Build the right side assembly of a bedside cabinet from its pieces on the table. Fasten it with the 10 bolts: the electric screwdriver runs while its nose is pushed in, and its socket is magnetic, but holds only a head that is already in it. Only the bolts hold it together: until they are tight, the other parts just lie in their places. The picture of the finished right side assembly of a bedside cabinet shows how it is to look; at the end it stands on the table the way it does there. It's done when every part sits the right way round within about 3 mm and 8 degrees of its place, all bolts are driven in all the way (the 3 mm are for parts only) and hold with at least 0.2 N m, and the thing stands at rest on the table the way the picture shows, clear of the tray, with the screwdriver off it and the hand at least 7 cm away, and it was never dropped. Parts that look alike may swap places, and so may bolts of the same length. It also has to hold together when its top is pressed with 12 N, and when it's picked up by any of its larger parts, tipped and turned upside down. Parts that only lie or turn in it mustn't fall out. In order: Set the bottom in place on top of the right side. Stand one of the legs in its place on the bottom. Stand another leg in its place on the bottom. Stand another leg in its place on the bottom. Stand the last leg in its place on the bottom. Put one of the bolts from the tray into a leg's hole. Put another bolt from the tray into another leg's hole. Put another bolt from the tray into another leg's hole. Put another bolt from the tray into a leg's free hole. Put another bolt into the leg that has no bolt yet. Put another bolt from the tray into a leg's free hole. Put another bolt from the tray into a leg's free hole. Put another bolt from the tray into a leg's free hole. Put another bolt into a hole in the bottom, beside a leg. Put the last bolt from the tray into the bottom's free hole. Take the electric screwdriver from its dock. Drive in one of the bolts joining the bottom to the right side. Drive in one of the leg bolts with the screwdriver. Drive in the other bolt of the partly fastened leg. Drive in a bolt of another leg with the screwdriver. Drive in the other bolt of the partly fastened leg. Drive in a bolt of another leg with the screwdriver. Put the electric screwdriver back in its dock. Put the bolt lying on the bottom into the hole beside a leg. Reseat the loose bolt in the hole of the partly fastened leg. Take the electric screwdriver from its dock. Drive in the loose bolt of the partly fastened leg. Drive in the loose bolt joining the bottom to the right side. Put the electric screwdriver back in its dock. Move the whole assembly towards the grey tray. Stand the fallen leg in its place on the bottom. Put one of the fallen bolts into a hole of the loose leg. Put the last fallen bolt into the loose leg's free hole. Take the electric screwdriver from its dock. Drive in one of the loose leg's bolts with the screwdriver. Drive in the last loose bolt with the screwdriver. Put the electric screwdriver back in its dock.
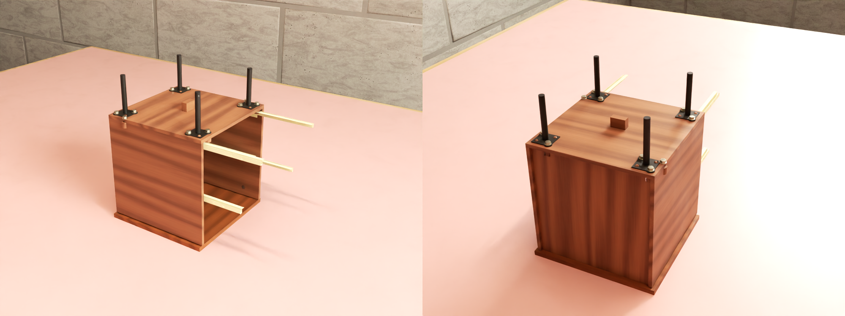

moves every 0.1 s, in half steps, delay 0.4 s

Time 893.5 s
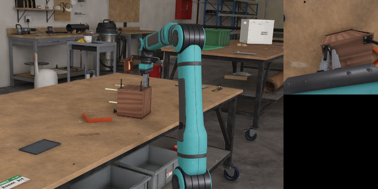C512 R509595768499600500465500406009

hold
hold
hold
hold
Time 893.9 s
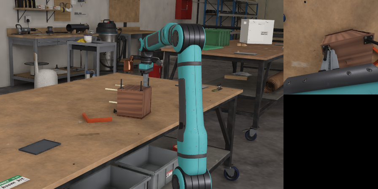C512 R509595768500600501465501406002

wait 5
R499496498
R499494496
R499490496
R496488495
R496486493
R493486489
R492488486
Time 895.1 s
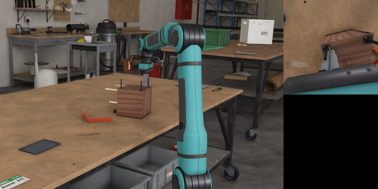C512 R509594768500600501465501406002

R489490484
R492492486
hold
R498496494
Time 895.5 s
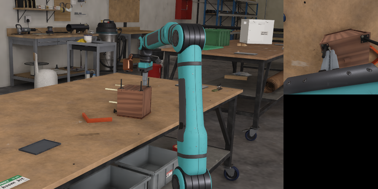C512 R508593767500600501465501406002

hold
hold
hold
hold
